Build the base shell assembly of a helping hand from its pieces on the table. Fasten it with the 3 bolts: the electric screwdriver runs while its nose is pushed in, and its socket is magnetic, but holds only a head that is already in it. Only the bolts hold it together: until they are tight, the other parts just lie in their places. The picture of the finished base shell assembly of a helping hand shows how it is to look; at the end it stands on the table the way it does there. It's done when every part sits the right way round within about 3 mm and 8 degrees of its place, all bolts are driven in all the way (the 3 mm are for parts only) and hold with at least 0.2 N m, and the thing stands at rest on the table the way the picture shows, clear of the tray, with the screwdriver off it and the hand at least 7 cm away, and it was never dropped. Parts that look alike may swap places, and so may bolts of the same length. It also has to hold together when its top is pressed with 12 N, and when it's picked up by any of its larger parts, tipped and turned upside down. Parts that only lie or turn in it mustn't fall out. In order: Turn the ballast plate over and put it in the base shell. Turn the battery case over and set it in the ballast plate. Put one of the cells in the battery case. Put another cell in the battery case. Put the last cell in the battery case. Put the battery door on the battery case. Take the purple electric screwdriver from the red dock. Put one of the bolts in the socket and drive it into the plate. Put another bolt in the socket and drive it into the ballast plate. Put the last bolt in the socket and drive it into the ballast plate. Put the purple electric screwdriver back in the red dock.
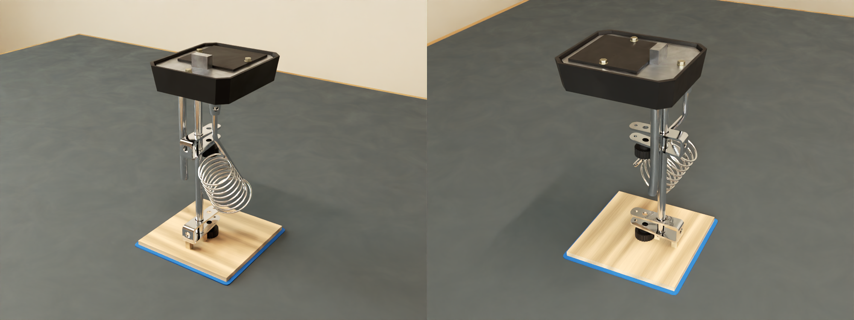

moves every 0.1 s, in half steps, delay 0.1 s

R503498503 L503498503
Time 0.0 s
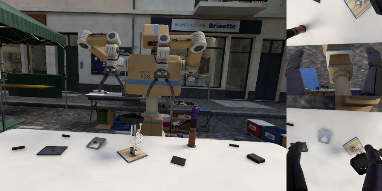C508 R453526466499600501600501497126t500426646i500574647e407449490 L526528456499600500400499503126t500575646i500426647e577450470

hold
hold
hold
R502496501
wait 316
Rt500503500i500497500
R500508500t500512500i500488500e501502498 L513496501
R494524493502502500500e503502497 L527496501e524484504
R490546484504504499500t500508500i500495500e504504493 L548494500e541472508
R486564477506506499500t500507502i500488503e509508487 L566492500e557466512
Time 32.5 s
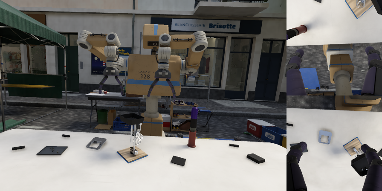C508 R452529465499600502600501496111t500436646i500564647e407449490 L528527456499600500400499503126t500575646i500426647e580448471

R480578472506508499500t500518502i500471502 L582490498e569462520
R478590469506510499500t500528501i500455498 L594488497e576464524
R477594467506510499500t500526498i500461494 L598488496
R477594467506508500500t500485497i500522497 L597488498
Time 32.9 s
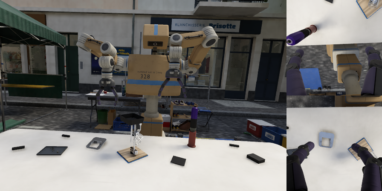C508 R448547458501600508600500490067t500454649i500538649e409455485 L545526455498600500400498503126t500575646i500426647e595440475

R477596467506508500500t500476498 L598488498
R477594465506508499500 L598488498
R477590467504508499500 L599488499e572498533
R478580471504508501500e525570477 L598488502
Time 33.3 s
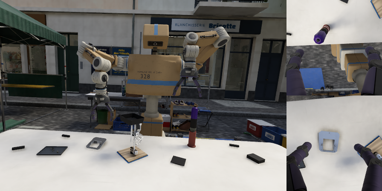C508 R443568451502599515599500484096t500441646i500555647e413469478 L566524454498600500400498503126t500575646i500426647e614440480

R482564480502506501500 L598488502e558492543
R488542486502504500500 L597488498
R496518491 L588486498e543492532
L578492499
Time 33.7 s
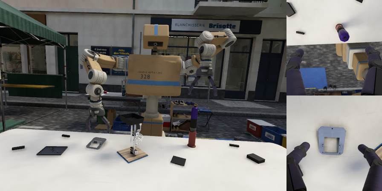C508 R439582445503598518598501480103t500440646i500559646e418480474 L587521453498600500400498503126t500575646i500426647e629439490

R500498502 L557492498
L539494500
L521494501
hold
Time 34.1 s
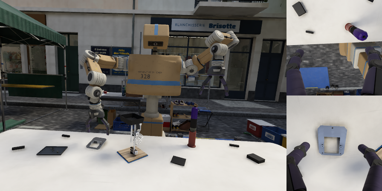C508 R439583445503598518598501480103t500440646i500559646e418481474 L601520453498600500400498503126t500575646i500426647e636440495

hold
hold
hold
hold
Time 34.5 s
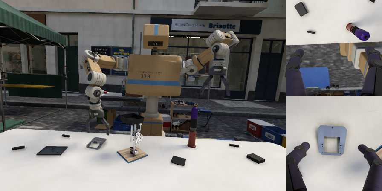C508 R439583445503598518598501479103t500440646i500559646e418481474 L602520452499600500400499503126t500575646i500426647e636440495

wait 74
R499500502
R499510504
R497524505500502500500
R495540505502502500500
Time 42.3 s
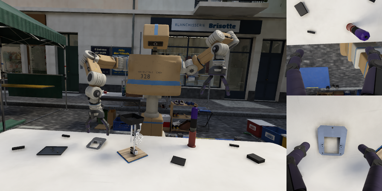C508 R439584445503598518598501479103t500440646i500559646e418482474 L602520452499600500400499503126t500575646i500426647e636440495

R495546505e516550496
R495546505502502500500
R493538504
R497524503
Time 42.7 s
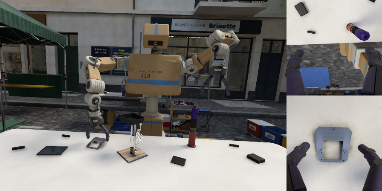C508 R438594446504598520598501478103t500440646i500559646e421490474 L602520452499600500400499502126t500575646i500426647e636439495

R499510502
R500502502
hold
hold
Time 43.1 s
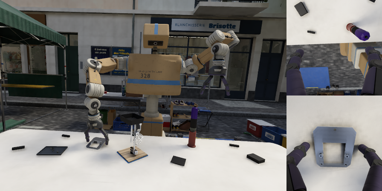C508 R438598446504598520597501478103t500440646i500559646e422493473 L602520452499600500400499503126t500575646i500426647e636439495

Rt500512500i500491500
Rt500515500i500487500
Ri500487500
Rt500505500i500488500
Rt500496501i500495501
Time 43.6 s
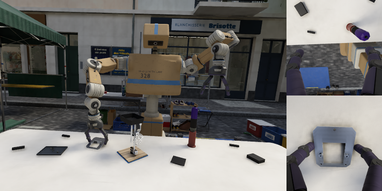C508 R437598446504598519597501478080t500452646i500549646e422493473 L602520452499600500400499503126t500575646i500426647e636439495

Rt500508501i500479499
Rt500521499i500465494
Rt500525497i500460490 L499498502
Rt500529495i500456487
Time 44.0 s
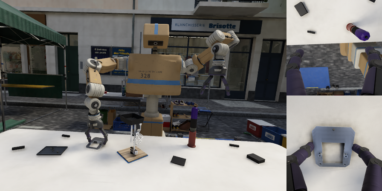C508 R438598446504598519597501478076t500451647i500544647e422493473 L602520452499600500400499503126t500575646i500426647e636439495

Rt500531494i500456487
hold
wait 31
Lt500496500i500505500
R499488504 L494496501499492502500t500488500i500512500
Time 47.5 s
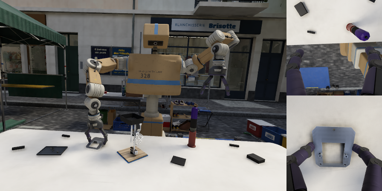C508 R438598446504598519597501478075t500452646i500544647e422493473 L602520452499600500400499503126t500574646i500426647e636439495

R501476504 L490496501500482506500t500488500i500512500
R504458501500498498500 L483496498502470510500t500490500i500511500
R510442499500498492500 L476496496504458516500t500493500i500511500
R518426497500498484500 L472494495505448519500t500495500i500511500
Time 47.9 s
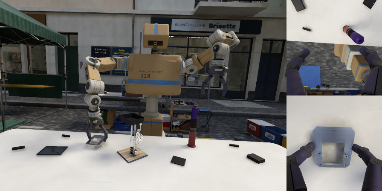C508 R438592446505598519598500479075t500452646i500544647e420490474 L599520451493600500401493486104t500561646i500440647e636440495

R524416498498496476500 L470494495507442521500t500495500i500511500
R532408496496494468500 L467494494509440520500t500494500i500511500
R536408495497492464500 L467494494511442520500t500493500i500511500
R540406494496492462500 L466496494516440521500t500492500i500511500
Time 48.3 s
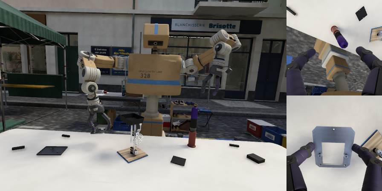C508 R446571444527595517596476483075t500452646i500544647e409479479 L591519449476597500423481440080t500552646i500455647e640446494

R538410496494492462500 L467496494518442520500t500492500i500512500
R540406496494492460500e474474521 L467494494520442522500t500492500i500512500e507518496
R540406496494494460500 L466494494520444522500t500492500i500512500
R540406496492494461500 L466494494524444521500t500492500i500513500
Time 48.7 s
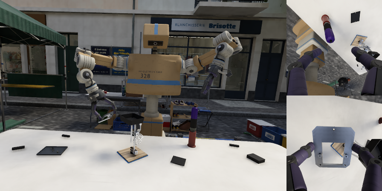C508 R455552442551584515586450490075t500452646i500544647e403474484 L584518447461592500459483410057t500542646i500469647e642450494

R540408496490494461500 L468496496526446520500t500489500i500506500
R542408493490496459500 L468496496528446520500t500488500i500506500
R540408494488496460500 L467494494530446521500t500487500
R540410496488496462500 L467494494532448521500t500496499i500504499
